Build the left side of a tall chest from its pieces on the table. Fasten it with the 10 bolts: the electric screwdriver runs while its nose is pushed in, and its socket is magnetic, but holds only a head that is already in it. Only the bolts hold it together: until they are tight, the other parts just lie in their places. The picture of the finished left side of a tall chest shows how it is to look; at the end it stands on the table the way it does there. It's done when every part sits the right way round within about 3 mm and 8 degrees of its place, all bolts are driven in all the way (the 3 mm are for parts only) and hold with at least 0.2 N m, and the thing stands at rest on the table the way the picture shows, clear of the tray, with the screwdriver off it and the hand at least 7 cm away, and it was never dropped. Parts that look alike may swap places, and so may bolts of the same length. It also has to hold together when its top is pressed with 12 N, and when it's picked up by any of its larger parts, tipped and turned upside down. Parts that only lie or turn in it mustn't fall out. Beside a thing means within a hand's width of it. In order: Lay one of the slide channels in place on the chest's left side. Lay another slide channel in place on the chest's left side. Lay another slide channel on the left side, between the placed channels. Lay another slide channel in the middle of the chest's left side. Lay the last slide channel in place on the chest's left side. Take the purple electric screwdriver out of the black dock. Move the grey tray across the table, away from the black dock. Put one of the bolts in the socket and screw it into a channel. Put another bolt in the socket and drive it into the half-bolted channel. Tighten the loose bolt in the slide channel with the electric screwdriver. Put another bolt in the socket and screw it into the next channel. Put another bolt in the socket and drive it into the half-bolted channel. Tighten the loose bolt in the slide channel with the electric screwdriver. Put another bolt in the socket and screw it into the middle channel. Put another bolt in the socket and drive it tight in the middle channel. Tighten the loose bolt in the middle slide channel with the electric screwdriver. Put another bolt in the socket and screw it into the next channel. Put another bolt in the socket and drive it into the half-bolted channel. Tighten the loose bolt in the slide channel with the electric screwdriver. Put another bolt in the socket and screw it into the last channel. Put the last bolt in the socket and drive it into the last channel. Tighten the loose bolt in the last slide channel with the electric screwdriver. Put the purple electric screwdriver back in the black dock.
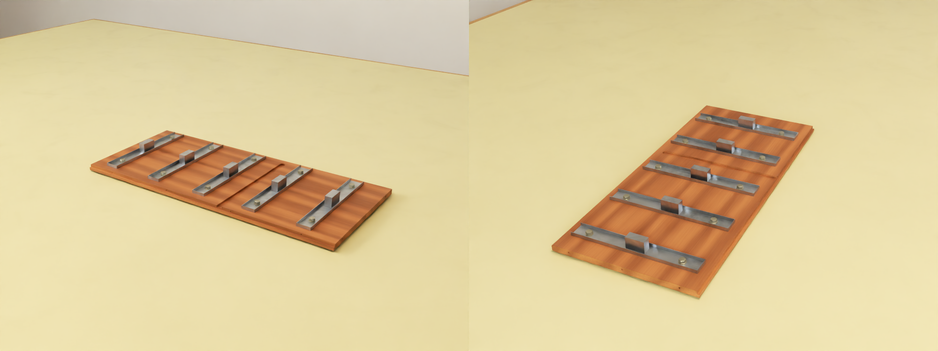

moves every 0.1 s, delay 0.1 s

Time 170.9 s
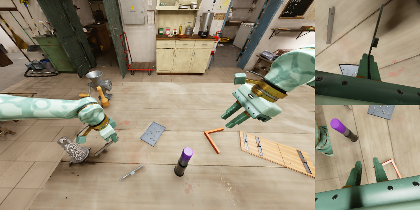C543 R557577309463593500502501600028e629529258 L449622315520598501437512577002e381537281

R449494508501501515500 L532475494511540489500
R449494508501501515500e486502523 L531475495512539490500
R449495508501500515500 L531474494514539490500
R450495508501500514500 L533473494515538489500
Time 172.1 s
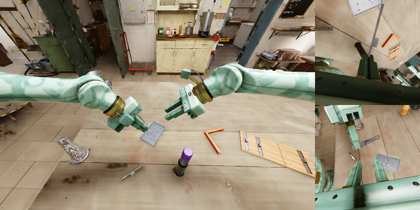C544 R507576316428570501502501600028e611534283 L489588308560580499573445541002e388530286

L524487495517520493500
L520498497510512495500
L514504498504506497500
L509505499
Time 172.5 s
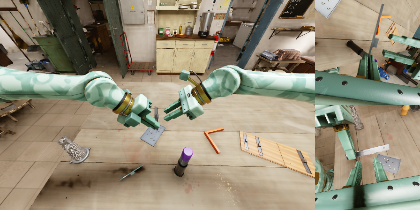C543 R506577316428569501503501600028e611534284 L500583306568574498574432503002e392531290

L504504499
hold
L500500499
hold
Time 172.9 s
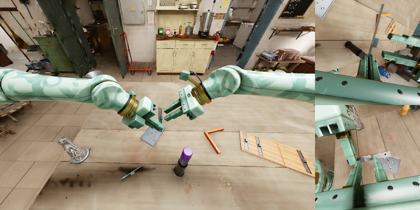C543 R506577316428569501503501600028e611534284 L503584306568573498573432501002e394532292

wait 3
L500499500501500500500
hold
hold
L500500499
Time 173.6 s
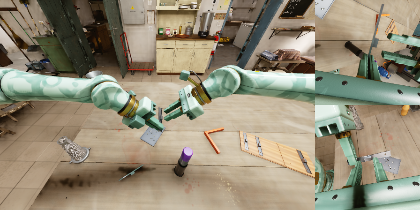C543 R506577316428569501503501600028e611534284 L503584306568573498573432501002e394532292

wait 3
R499500500
R496503500500500497500
R494507500499500495500
R492508500499500495500
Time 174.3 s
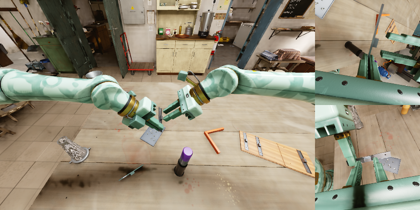C543 R505578316430571501502501600028e610533284 L503584306568573498573432501002e394532292

R492507501499500497500
R494506500
R496504499
hold
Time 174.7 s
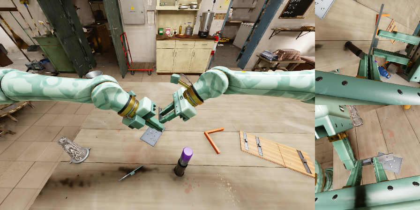C543 R502581317433574500503503600028e606533288 L503584306568573498573432501002e394532292

R500500500
R500500500500500500472
hold
hold
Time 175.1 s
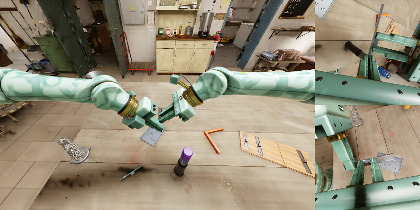C543 R502582317433574500503503600017e605533288 L503584306568573498573432501002e394532292

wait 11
L500499499500500500514
L500499499500500500510
hold
L500500500
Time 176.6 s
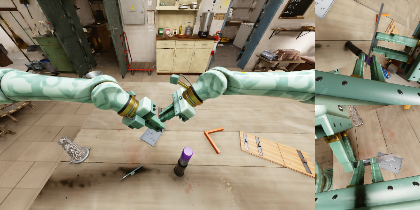C543 R502582317433574500503503600017e605533288 L503584305568573498573432501012e394532292

L498498500
L495495500
R500499499 L490490499
L485485499
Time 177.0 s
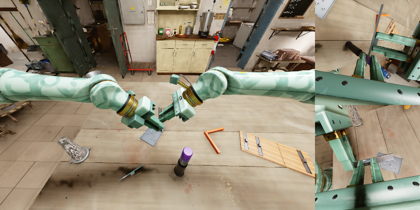C543 R502582317433574500503503600017e605533288 L502583306568573498573432501012e393532291

R502497499 L479484500498498502500
R505494499 L472486500495494504500e482489482
R512491499500500499500 L464492499491489507500
R520490499 L456498499488485510500
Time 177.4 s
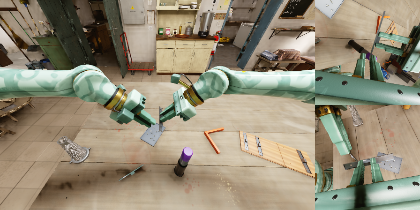C544 R503581317433574500503503600017e606533287 L493578306567575499575434506012e387529285

R529496499499501497500 L452503500486482511500
R538505499498502495500 L450503501486481512500
R544513498498502493500 L449504500487480512500
R548517498497503493500 L450504499488479513500
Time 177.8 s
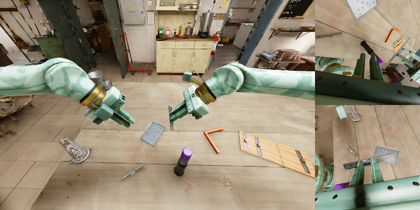C544 R515581317436577500504504600017e613532281 L473579306555583499578449536012e377528275

R550518498497503492500 L450503499489478513500
R551517498497503492500 L450502499489478513500
R551516497497504492500 L449502500490478513500
R551518497498504492500 L448503501492477513500
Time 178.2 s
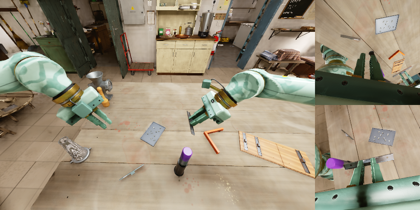C543 R536588316444583500509506599017e623534271 L452580306541591499568470566012e370528264

R551518497498503491500 L448502501493477513500
R551518497498503491500 L448501499493476513500
R551518497498504491500 L449501500494476513500
R551519496497504492500 L450502500496476513500
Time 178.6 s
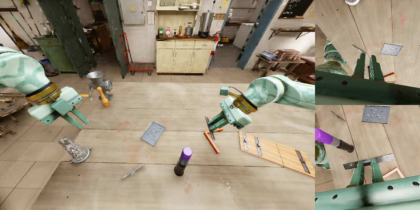C543 R557595315454589500515508598017e629537260 L430581306525597500545489588012e366531254

R552520498497504492500 L451502500497476512500
R552521500498504492500 L453501500497477512500
R552520500499504491500 L460501500498480511500
R551518499499504491500 L471500500499486508500
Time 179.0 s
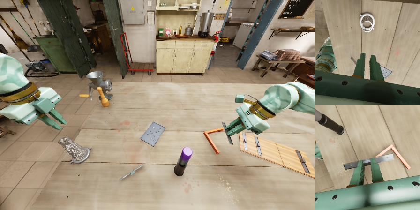C543 R579604315463593500522509597017e633539252 L409582306509600500514499599012e363534247

R551518498499504492500 L483500500500492505500
R552519498499504492500 L492500500
R553520498498504491500
R553519498499504491500
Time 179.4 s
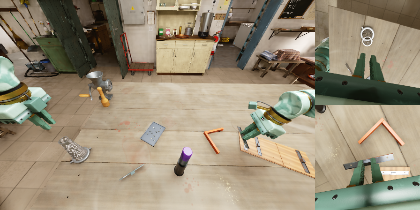C543 R601611314474596500529508595017e635541246 L401582306501600500500500600012e362535245

R552518497499504492500
R552517497499504492500
R552517497500505491500
R552518497500505491500
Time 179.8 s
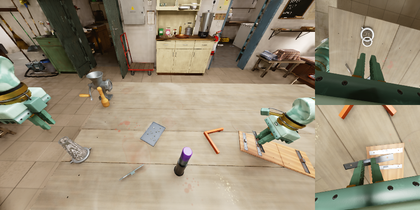C543 R623619313485599499535506593017e635543244 L401582306501600500500500600012e362535245

R551518498500504492500
R549519500500504492500
R542519501500504492500
R532519501500503494500
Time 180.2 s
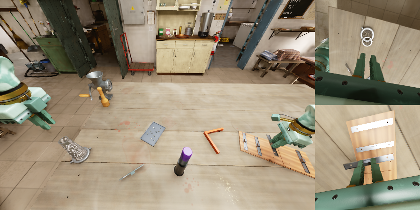C543 R644627312495600499541503591017e635545246 L401582306501600500500500600012e362535245

R520517500500501496500
R509513500
R502507500
R500502500
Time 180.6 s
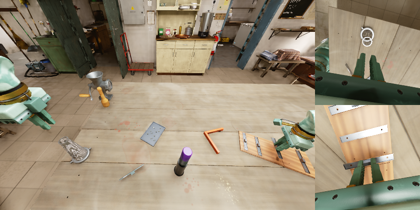C543 R653634312501600499544500590017e633548250 L401582306501600500500500600012e362535245

hold
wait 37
R500500500
R500503500
R501507499
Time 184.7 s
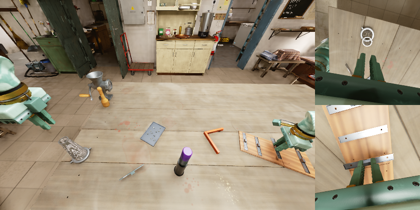C543 R653635313501600499544500590017e633548251 L401582306501600500500500600012e362535245

R501510500500501500500
R501511500
R500510500
R500508499
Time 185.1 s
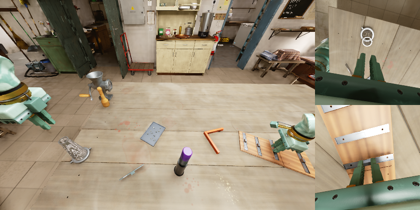C543 R654640312501600499545500589017e632550253 L401582306501600500500500600012e362535245

R500506499
R500505500
R500503500
R500502500
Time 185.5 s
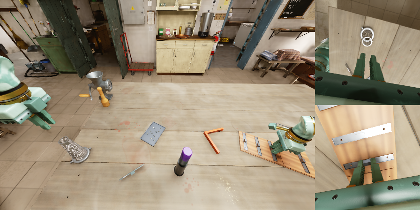C543 R654643312501600499545500589017e632551254 L401582306501600500500500600012e362535245

hold
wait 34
R500501500500501499500
hold
R499501501501501500500
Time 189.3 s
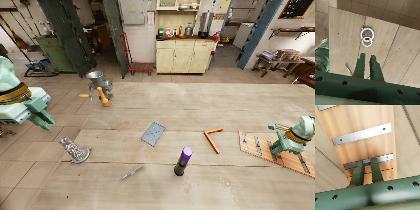C543 R654643313502600499545500589017e632551254 L401582306501600500500500600012e362535245

hold
R500501500
hold
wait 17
R500501500500500500515
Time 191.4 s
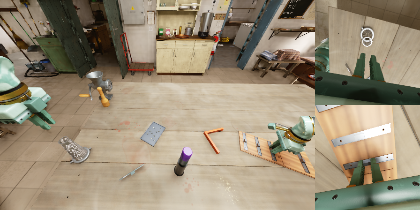C543 R654643313502600499546500589017e632551254 L401582306501600500500500600012e362535245

R500501500500500500511
hold
hold
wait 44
R501499499 L501500499500499500505
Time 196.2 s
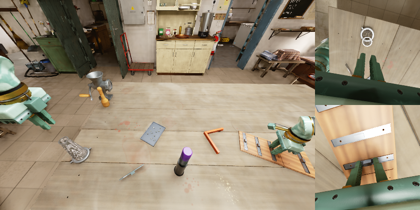C543 R654643313501600499546500589028e632551254 L401582306501600500500500600012e362535245

R501496499 L506503498500498500500
R500490500 L512507497500497500503
R496481500 L522514494500495500500
R491474498500498500500 L531520492500493500507
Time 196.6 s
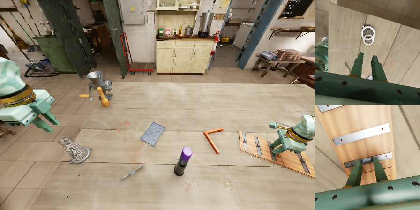C543 R654640313502600499546500589028e632550253 L404584305501600500496500600021e362535246

R483469496500496500500 L537524491500492500500
R475467496499494500500 L540525491500491500507
R469466495499493500500 L541525490500491499500
R467466494500492500500 L541525490500491499507
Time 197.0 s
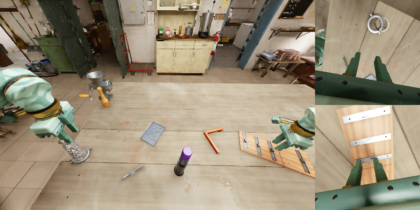C543 R645627312502600500540500592028e635545246 L420595302500600500484500599035e365534254

R466466493500492501500 L541524490500491499500
R466465493499492501500 L540524490500490499506e518501534
R466464493499491501500 L540524490501490499500
R465463494499491501500 L540525490501491499507
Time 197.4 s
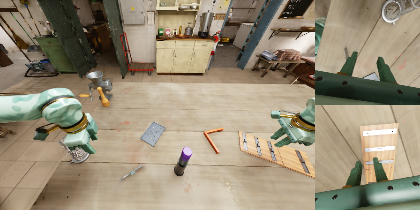C543 R631612309502600500528499596028e637543238 L437606298500600499470501596048e371535268

R465465493499492500500 L541524490500491499500
R465466493499492500500 L542523491500491499507
R465466492499491501500 L541524491501491499500
R465466492499491501500 L540525490501491499506
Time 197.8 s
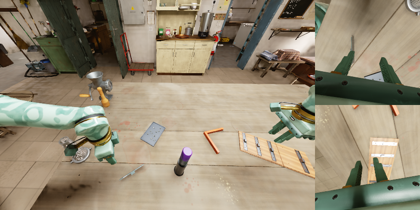C543 R616598306502600500517499599028e637541236 L455616294500600499458501591062e383540284

R466466493499492501500 L539524491500491499500
R468469494499493501500 L535521493500492499500
R476476496499494501500 L527516495501494500500
R484484497500496500500 L518511497501496500500
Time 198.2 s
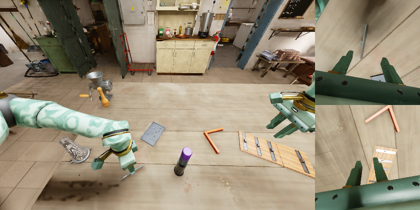C543 R603584303502600500505500600028e636539238 L470626291500600499447501585068e399550295

R491492498500498500500 L509506499
L503502499500499499506
hold
R500500499 L500499500500500500497
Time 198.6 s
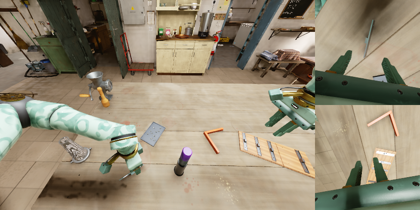C543 R600581303502600500503500600028e636538240 L473628290500600500445500583074e404553297

hold
hold
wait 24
L500500499500500500482
L502504500
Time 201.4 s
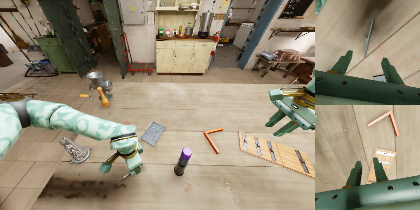C543 R600581303502600500503500600028e636538240 L473628290500600500445500583070e404553298

L504511502500500500460
L507519503
L509527503500500499497e512515503
L508525502
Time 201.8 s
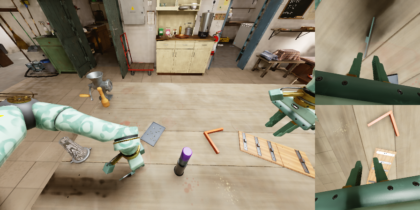C543 R600581303502600500503500600028e636538240 L475633291500600500445500583025e406556298

L504517502501500500500
L501508501
hold
hold
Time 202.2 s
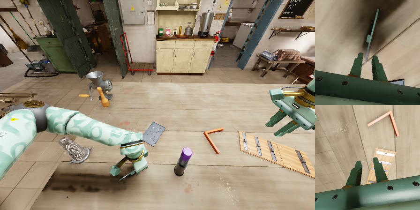C543 R600581302502600500503500600028e636538240 L477640292500600500445500583022e409560299

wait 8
L500501500
L500504500
L500506500
L500509501
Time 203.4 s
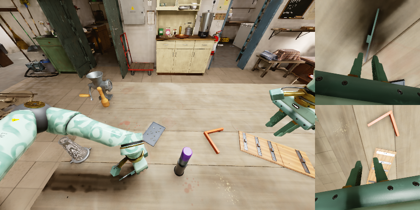C543 R600581302502600500503500600028e636538240 L477641292500600500445500583022e409561298

L501510501
L501508500
L500506500
hold
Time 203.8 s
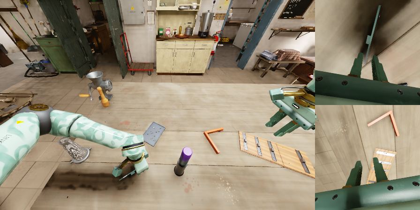C543 R600581302502600500503500600028e636538240 L478645292500600500445500583022e410563298

hold
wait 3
L500500500
L500502500
L500504499
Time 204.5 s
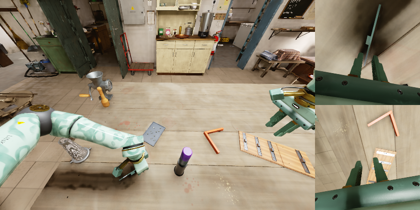C543 R600581302502600500503500600028e636538240 L477646292500600500445500583022e410564298

L500505499
L500504499
L500500500
hold
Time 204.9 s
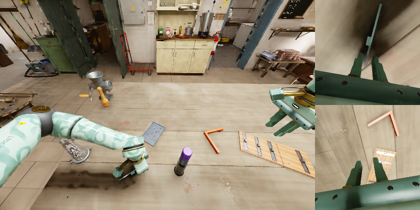C543 R600581303502600500503500600028e636538240 L478647292500600500445500583022e410565298

hold
hold
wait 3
L500500500500500500478
hold
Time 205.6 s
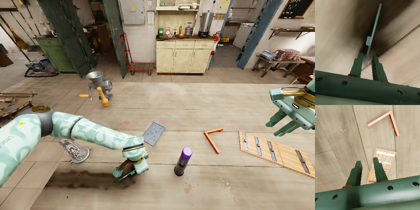C543 R600581302502600500503500600028e636538240 L478647292500600500445500583021e410564298

hold
hold
hold
hold
hold
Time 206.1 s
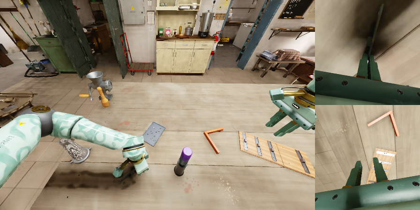C543 R600581302502600500503500600028e636538240 L478647292500600500445500583003e410564298

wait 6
R497499500500500501500 L500498500
R489499501500500503500 L500494500
R479498503500500505500 L501487500500499499500
R466497505500500509500 L501478501500498498500
R456496507500500512500 L503469505499495496500
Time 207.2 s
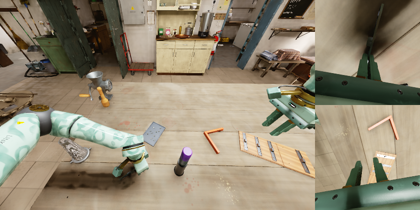C543 R595580303498600500503500600028e635537242 L478644292501600500444500583003e410563298

R451496508501500513500 L507463513498489492500
R449496508501500514500 L511459519497484488500
R448496509500500514500 L515457524497480485500
R448496509500500514500 L517457527496479484500
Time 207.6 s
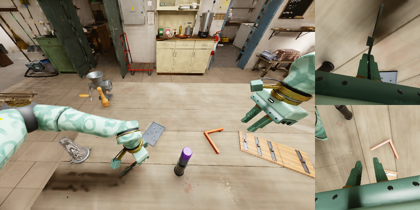C543 R576579306480598501503500600028e633536251 L481629297512599499433509574003e403557296

R449496508501500515500e491500521 L517457528494479483500
R450495507501500515500 L517457528493479483500
R450494507500500515500 L516456527492479483500
R450495507500500515500 L516456527490480483500
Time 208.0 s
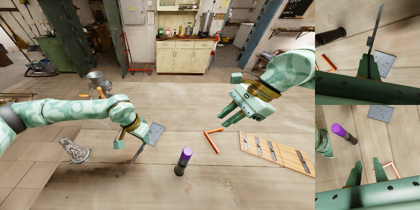C543 R554577310461592500503501600028e629536261 L488611309535593499419532549003e397556293

R449495507501500515500 L517456528489480483500
R449494508501500515500 L518456528489481484500
R449493509501500515500 L517459525488483485500
R451494509501500514500 L517468520489486487500
